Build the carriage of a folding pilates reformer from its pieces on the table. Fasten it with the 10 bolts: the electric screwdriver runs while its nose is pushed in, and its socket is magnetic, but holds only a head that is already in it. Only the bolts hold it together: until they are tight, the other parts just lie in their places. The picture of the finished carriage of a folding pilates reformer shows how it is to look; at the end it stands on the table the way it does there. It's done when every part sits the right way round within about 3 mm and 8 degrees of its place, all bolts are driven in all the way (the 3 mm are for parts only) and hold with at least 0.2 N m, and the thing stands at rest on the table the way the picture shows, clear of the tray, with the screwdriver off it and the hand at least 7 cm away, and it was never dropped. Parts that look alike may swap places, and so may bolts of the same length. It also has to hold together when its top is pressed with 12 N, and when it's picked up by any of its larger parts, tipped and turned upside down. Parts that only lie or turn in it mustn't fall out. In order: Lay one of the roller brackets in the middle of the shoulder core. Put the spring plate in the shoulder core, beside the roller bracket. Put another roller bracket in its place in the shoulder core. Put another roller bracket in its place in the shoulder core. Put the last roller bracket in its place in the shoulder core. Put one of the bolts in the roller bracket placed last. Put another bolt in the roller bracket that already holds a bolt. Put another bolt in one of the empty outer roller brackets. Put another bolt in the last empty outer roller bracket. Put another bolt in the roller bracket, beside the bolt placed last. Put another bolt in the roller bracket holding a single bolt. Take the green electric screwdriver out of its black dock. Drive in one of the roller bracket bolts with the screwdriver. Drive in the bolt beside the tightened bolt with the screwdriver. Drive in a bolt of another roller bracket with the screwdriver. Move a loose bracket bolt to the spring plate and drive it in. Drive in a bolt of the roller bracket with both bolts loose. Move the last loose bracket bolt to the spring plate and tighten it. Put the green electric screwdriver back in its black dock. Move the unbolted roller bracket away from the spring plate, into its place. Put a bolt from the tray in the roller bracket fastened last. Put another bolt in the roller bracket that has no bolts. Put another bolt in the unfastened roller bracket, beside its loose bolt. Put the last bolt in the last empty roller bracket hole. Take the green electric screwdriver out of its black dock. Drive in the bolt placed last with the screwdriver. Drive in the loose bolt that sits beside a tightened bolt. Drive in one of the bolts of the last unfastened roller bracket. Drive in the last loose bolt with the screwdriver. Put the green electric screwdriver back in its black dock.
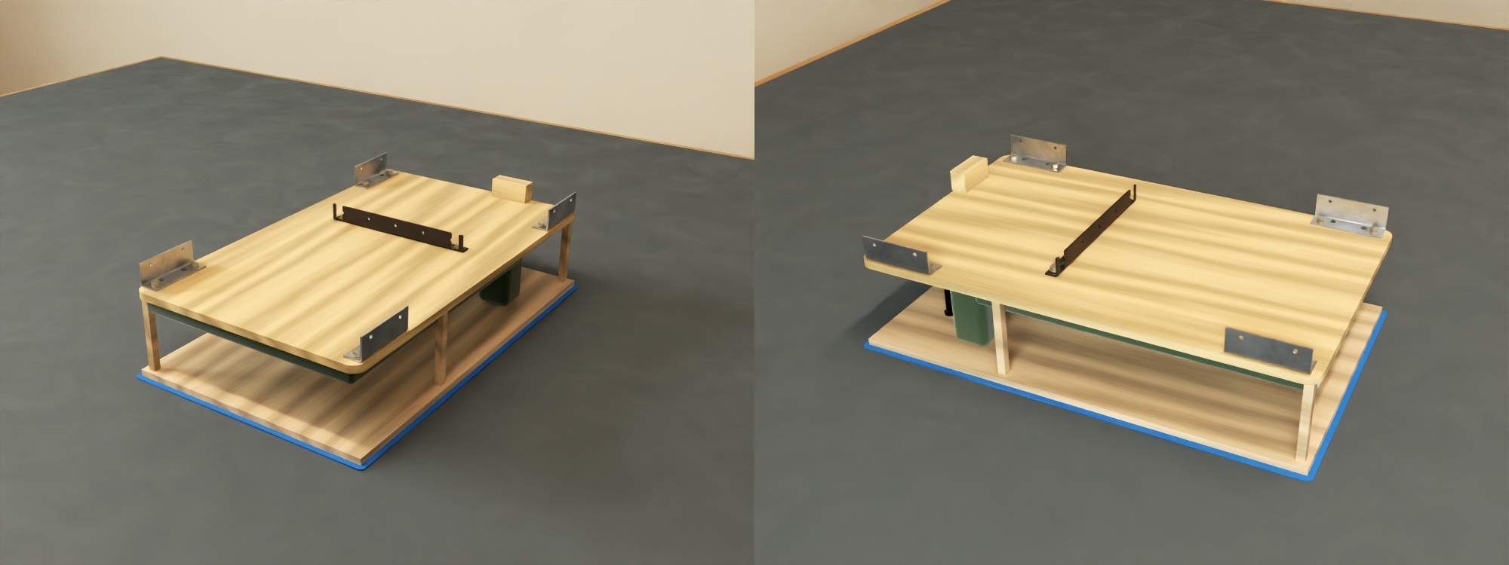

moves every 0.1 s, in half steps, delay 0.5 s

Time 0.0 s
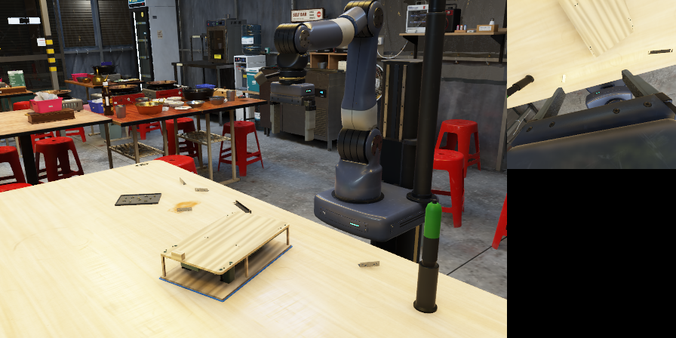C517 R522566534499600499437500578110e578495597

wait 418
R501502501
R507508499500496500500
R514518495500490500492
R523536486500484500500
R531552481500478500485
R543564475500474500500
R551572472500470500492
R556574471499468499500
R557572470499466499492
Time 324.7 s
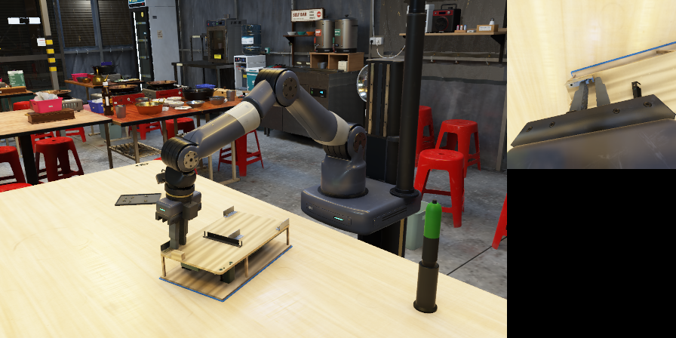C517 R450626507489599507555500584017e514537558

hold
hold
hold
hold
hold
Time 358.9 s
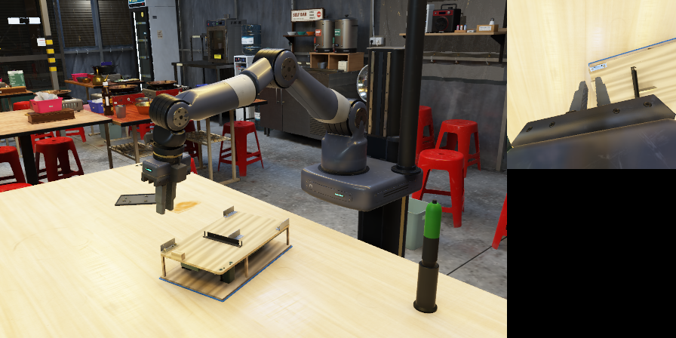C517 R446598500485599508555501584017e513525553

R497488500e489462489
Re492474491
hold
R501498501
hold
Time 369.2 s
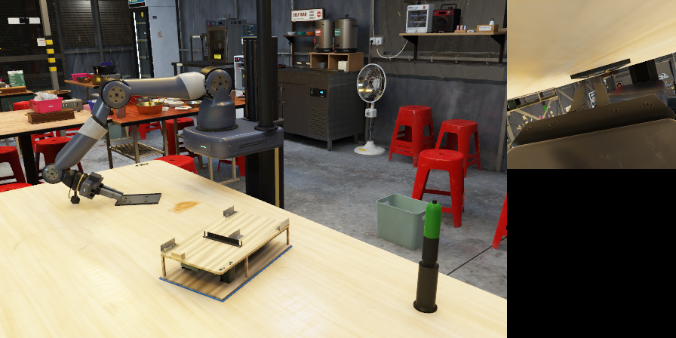C517 R382638631591542506493500600012e380550650

R507506504
R500498500
R497498500
hold
hold
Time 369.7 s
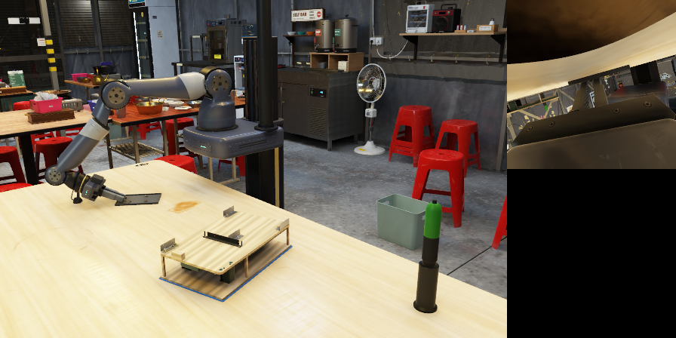C517 R383640632591542506494500600012e379551651

hold
hold
R501500501
hold
hold
hold
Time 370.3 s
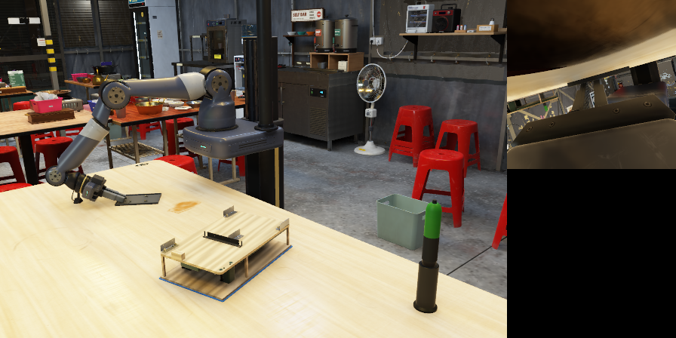C517 R384640632591542506494500600012e379551651

hold
R501502501
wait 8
R501502501499500501489
hold
hold
hold
hold
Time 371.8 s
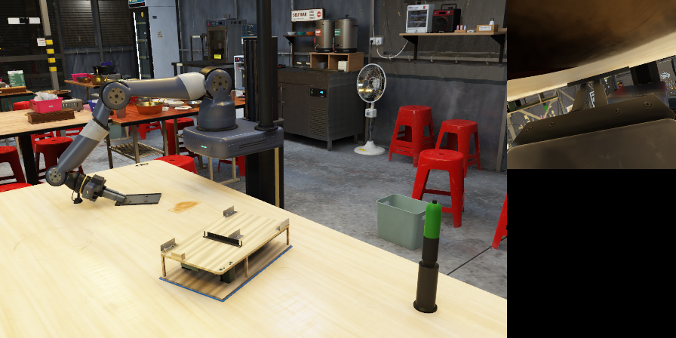C517 R384640632591541506494500600012e379551651

hold
hold
hold
hold
hold
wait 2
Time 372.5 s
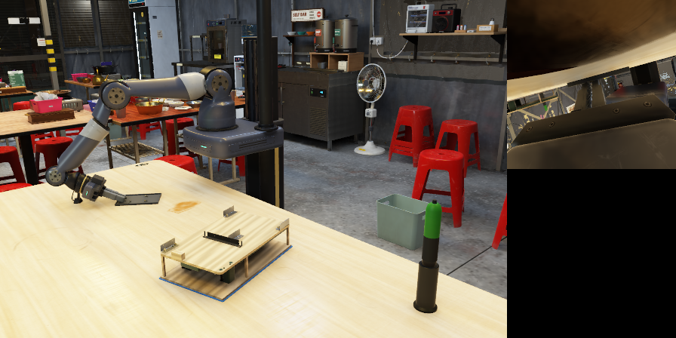C517 R384640632591541505494501600006e379551651

hold
R500498500
R500494500
R503486500
R506478500501500501500
R514474495503502506500
R526474483504502510500
R544480471507502516500
R561484460510504521500
R570484452511506526500
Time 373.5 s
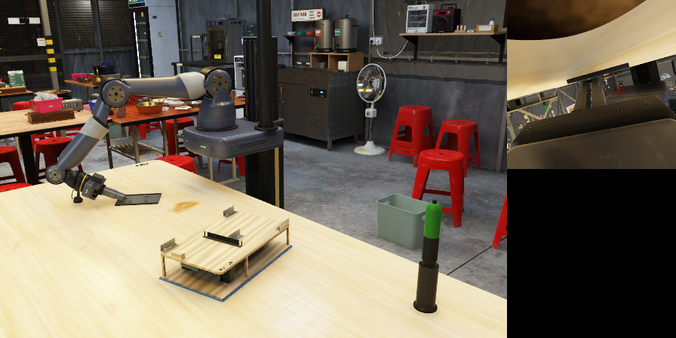C517 R384637632591542505494500600006e379547651

R574482445511506528500
R577482442511508528500
R577484442509508530500
R576486443509508530500
R576488443509510530500
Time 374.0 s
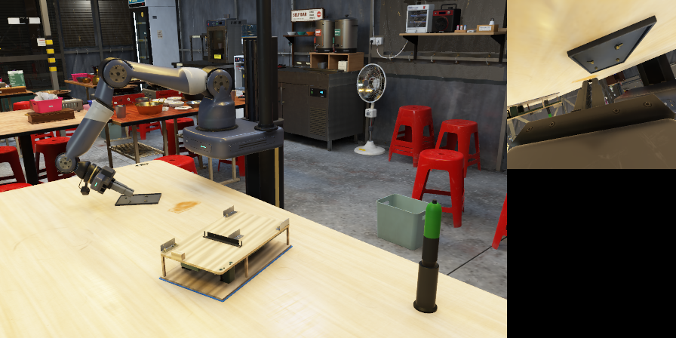C517 R397632623582556506498492600006e386527642

R579486443508510528500
R579484446508510528500
R580486447507512530500
R583486448507512530500
R581484449505512528500
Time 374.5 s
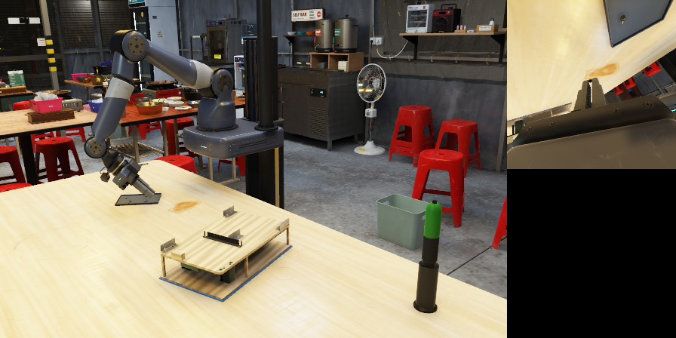C517 R416629608566575507508484598006e401511631

R579480449505512528500
R577480447505512528500
R573482449505512528500
R574482447502512528500
R576482446501512530500
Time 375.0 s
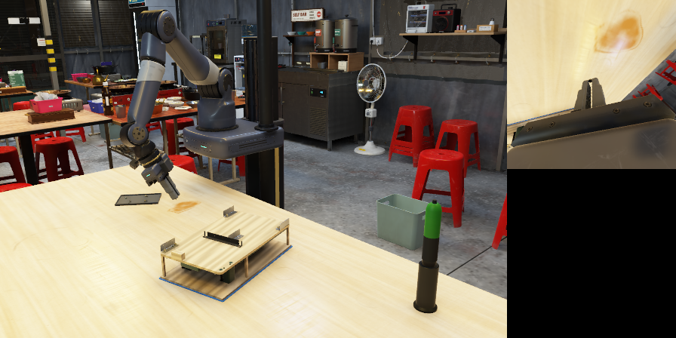C517 R438625592543590508524481595006e426497621

R579480446501514530500
R579480446502514528500
R574484450501514527500
R567488454500512525500
R554494461498510521500
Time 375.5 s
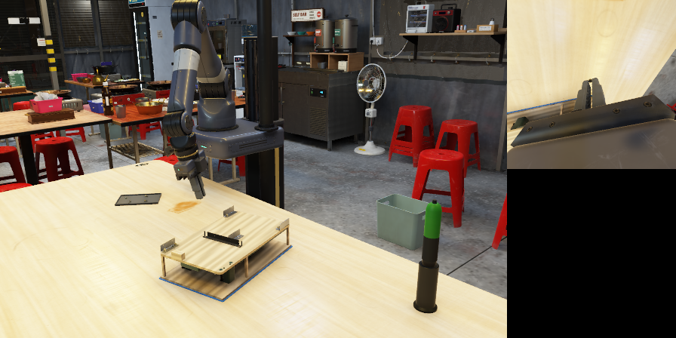C517 R460620577518598508539486591006e451491617

R540502469500508517500
R521508482498504510500
R509512492499502504500
R501510499
R501506501
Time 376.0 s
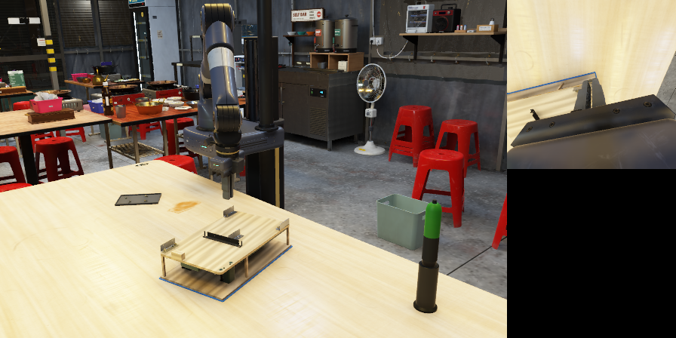C517 R480616562494599508552496585006e473494614

R501502501
hold
hold
R499500501
hold
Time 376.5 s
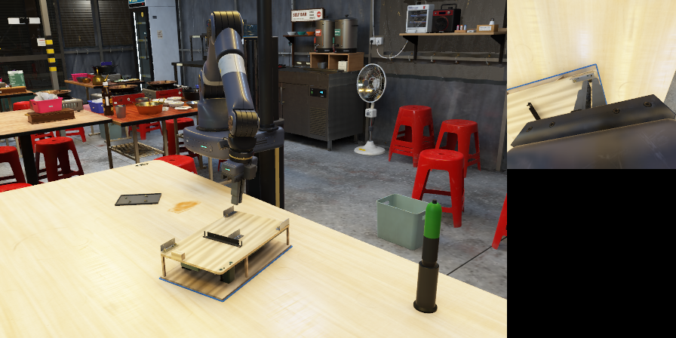C517 R485619558487599508555500584006e479499612

R499498501
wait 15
R500500503
R500504503
R499508501501500501500
R499510501
R499510501
R499510501499500501500
R497508503
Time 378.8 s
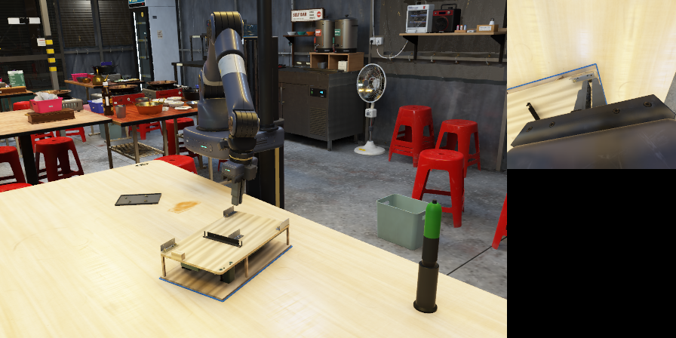C517 R485619558487599508555500584006e479500611

R497508503
R499508501
R500510500
R501508501
R500506503
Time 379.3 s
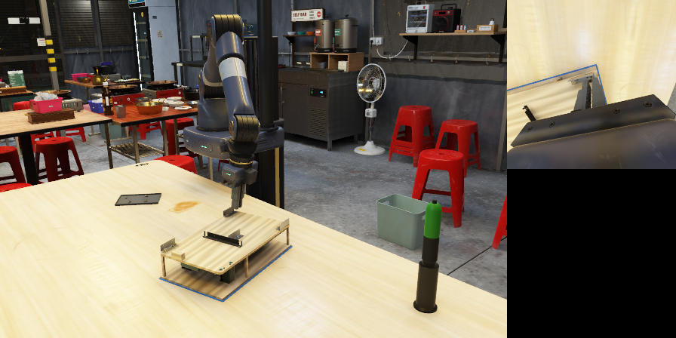C517 R484622558486599508555500584006e480502610

R500498503
hold
hold
hold
R499498501
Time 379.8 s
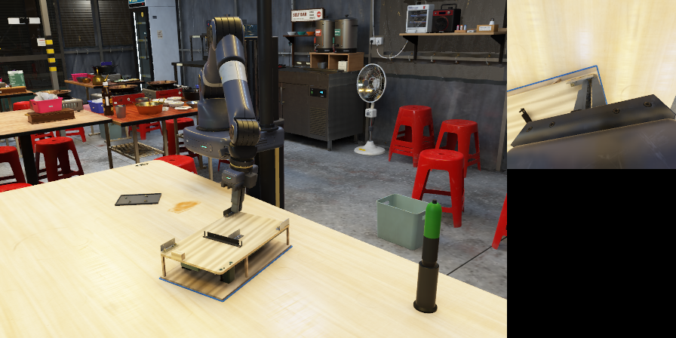C517 R484624558486599508555501584006e480504609

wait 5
R500498503
R501496504
R501498504
R500502503
R497506503
R496506501
R499506501
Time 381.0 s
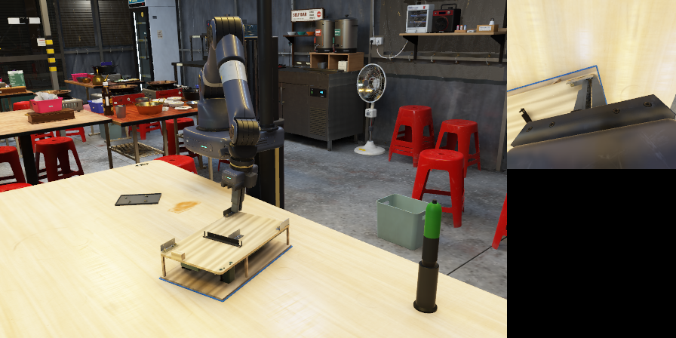C517 R484624559486599508555501584006e480503609

R499504501
R500498503
hold
hold
hold
